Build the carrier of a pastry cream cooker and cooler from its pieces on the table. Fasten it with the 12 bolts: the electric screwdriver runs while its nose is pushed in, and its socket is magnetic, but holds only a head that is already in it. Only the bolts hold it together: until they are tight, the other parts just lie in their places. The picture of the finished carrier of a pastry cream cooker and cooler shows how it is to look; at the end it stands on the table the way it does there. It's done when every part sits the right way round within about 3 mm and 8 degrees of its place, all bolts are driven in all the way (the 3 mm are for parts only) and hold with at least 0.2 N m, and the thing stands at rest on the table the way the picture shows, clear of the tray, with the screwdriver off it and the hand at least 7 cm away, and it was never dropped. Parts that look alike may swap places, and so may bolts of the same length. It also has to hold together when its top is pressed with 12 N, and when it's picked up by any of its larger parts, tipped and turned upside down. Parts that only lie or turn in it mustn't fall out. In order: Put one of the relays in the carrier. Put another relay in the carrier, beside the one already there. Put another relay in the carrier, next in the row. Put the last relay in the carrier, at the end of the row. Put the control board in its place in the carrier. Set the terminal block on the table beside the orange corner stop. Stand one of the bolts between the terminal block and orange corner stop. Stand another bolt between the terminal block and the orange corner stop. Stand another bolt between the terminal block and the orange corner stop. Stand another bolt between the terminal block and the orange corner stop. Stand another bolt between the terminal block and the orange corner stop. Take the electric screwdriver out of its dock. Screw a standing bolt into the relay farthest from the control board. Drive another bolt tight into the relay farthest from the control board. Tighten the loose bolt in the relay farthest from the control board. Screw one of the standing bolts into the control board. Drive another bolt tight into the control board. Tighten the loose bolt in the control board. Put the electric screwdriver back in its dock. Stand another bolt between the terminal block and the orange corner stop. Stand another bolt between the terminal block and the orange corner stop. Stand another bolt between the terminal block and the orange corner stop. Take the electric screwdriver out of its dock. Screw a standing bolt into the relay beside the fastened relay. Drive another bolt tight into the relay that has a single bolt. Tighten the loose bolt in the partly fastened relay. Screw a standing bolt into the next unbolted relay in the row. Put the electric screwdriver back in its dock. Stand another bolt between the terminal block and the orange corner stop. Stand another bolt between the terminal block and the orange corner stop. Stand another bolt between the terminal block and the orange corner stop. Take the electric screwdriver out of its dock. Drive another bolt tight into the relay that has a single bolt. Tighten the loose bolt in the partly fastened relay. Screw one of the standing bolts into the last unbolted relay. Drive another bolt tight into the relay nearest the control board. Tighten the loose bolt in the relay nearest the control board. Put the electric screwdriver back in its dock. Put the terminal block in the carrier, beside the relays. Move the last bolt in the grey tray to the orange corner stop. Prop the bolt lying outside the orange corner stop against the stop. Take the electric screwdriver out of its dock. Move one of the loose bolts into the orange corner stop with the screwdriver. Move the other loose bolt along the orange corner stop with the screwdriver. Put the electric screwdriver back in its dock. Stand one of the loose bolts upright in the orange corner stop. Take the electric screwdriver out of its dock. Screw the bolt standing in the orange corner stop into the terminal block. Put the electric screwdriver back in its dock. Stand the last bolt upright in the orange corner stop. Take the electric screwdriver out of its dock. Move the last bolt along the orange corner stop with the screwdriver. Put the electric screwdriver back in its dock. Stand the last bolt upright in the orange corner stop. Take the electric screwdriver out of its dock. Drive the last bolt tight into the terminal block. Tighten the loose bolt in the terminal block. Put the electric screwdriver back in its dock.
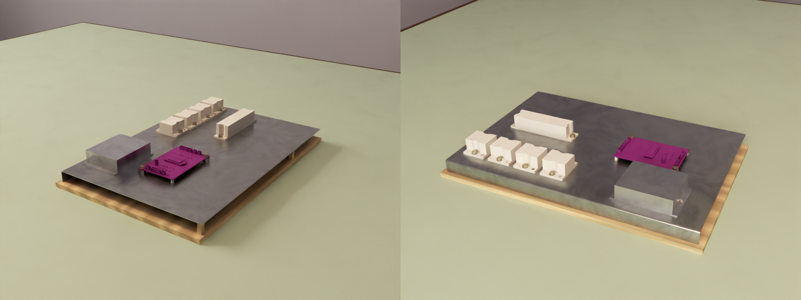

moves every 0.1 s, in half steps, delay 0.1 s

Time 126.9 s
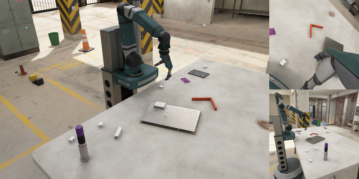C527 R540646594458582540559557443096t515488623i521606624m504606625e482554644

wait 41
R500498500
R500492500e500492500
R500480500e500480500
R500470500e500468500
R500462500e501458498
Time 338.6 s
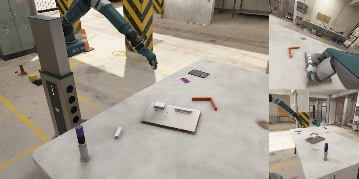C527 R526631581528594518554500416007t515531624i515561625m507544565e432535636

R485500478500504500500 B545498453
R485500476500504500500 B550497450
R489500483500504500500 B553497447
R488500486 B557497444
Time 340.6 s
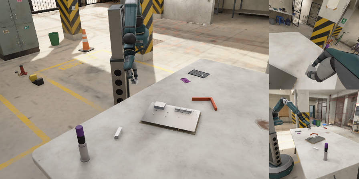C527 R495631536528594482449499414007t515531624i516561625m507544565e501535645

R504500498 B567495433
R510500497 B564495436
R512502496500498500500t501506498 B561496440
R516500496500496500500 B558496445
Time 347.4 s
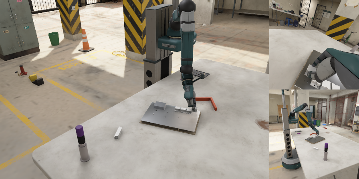C527 R583681535532593482458497409006t515531624i516560626m507544565e576550597

R502510502500500500500
hold
hold
hold
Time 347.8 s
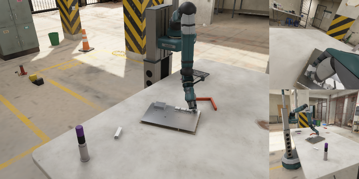C527 R584683535532593482458497409007t516530624i516560626m507544565e576552597

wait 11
R500502500t500506499
R502504502
R504506503
R502506502
R502506500
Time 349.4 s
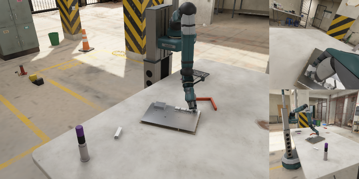C527 R584684536532593483458498409007t515531624i516560626m507544565e576552597

R500506500
R500504500
R500502500
R500502500
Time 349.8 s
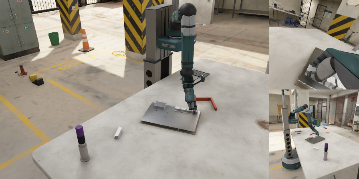C527 R584685536532593483458498409007t515531624i516560626m507544565e576553596

hold
hold
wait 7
R500502500
R498502500
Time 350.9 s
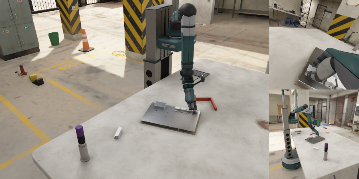C527 R584685536532593482458498409007t515531624i516560626m507544565e576554596

R498502498
hold
R500502498
R503502496
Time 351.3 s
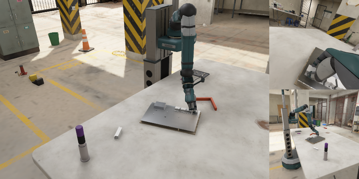C527 R584685536532593483458498409007t515530624i516559625m507544565e576554596

R502502498i501495498
R502502500t501506498
R502500500500500500500
R502500502
hold
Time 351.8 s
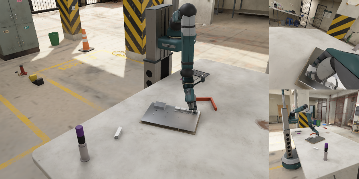C527 R584685536532593483458498409007t515530624i516560625m507544565e576554596

R499502504
R498502502
R496502501
R498502500t501505499
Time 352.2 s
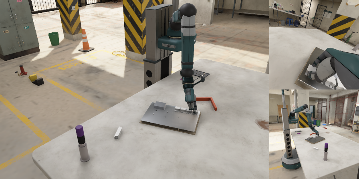C527 R584686536532593483458498409006t515531624i516560625m507544565e576554596

R500502498
hold
hold
hold
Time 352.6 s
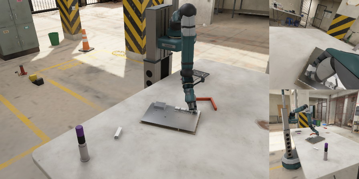C527 R584686536532593483458498409007t516531624i516560625m507544565e576554596

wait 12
Rt501504499i500496499
Rt500501500i500499500
Rt500499500i500501500
Rt500498500i500502500
Rt500498500
hold
Rt500496500i500502500
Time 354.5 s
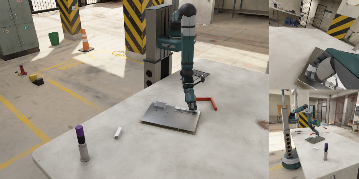C527 R584686536532593483458498409009t516530624i516562625m507544565e576554596

Ri500502500
Rt500495500
Rt500499501i500503500m500500502
Rt500498500i500507500m500500503
Rm500500506
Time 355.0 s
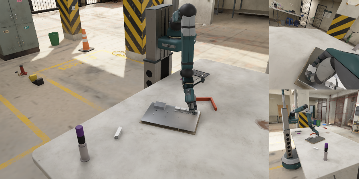C527 R584686536532593483458498409014t516526624i516565625m507544565e576554596

Rt499498500i499504500m500500506
Rm499500506
hold
hold
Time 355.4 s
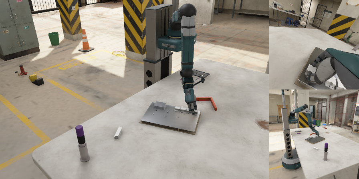C527 R584686536532593483458498409018t515524624i515570625m507544572e576554596

Rm500500501
hold
hold
Rm500500501
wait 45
R500496500
R500486500
R500474500
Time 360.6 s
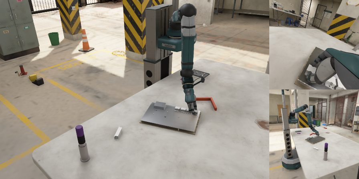C527 R584686536532593483458498409019t515523624i515571625m506543574e576554596

R500468500
R502468500
R502470500
R500474500
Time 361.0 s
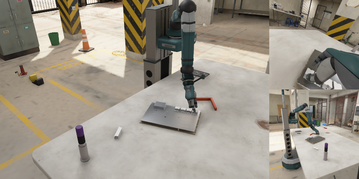C527 R584679536532593483458498409019t515523624i515571625m506543574e576548599

hold
hold
hold
hold
